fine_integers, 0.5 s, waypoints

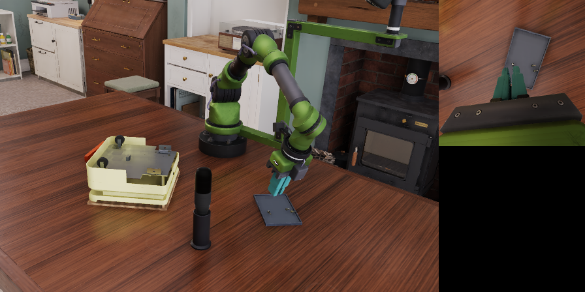R 243 383 847, -9 -35 -93, -97 26 0, 8. Camera 1057 870 1362, -70 -59 -40, -66 75 5
24314,38340,84700,17289,-22444,3187,814

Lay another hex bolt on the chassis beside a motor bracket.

23663,35899,78090,17399,-22366,3222,907
